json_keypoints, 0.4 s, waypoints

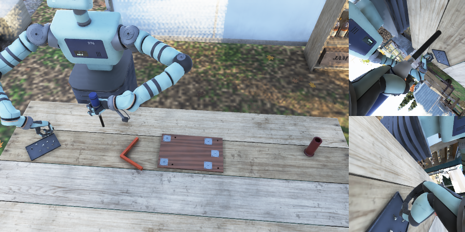R 457 -172 788, 26 21 -94, -65 76 0, 0, tips 15 33 90, 16 44 92, 6 37 56. L 487 86 1023, 62 -77 -15, 78 61 14, 0, tips 31 -55 86, 17 -29 61, 5 -28 60. Base. Camera 1201 517 1905, -63 -5 -77, -7 100 0
{"right": {"points": [425.6, -197.9, 901.4, 463.1, -180.0, 788.4, 450.1, -164.8, 788.3], "thumb": [15.2, 33.2, 90.4], "index": [15.8, 44.0, 91.6], "middle": [5.9, 36.7, 56.5]}, "left": {"points": [411.8, 177.9, 1040.0, 494.5, 91.9, 1023.9, 478.8, 79.7, 1021.1], "thumb": [30.8, -54.7, 85.6], "index": [16.6, -29.1, 61.2], "middle": [4.8, -28.0, 60.2]}, "base": [0.0, 0.0, 0.000]}

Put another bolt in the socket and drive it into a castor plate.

{"right": {"points": [399.0, -112.4, 931.8, 459.3, -103.3, 828.0, 453.0, -84.3, 827.9], "thumb": [15.6, 35.9, 89.1], "index": [16.8, 41.0, 90.6], "middle": [5.8, 36.6, 56.8]}, "left": {"points": [411.8, 177.6, 1041.1, 494.5, 91.7, 1024.4, 478.9, 79.5, 1021.6], "thumb": [28.0, -63.5, 80.3], "index": [18.1, -36.4, 41.6], "middle": [5.2, -37.0, 46.3]}}
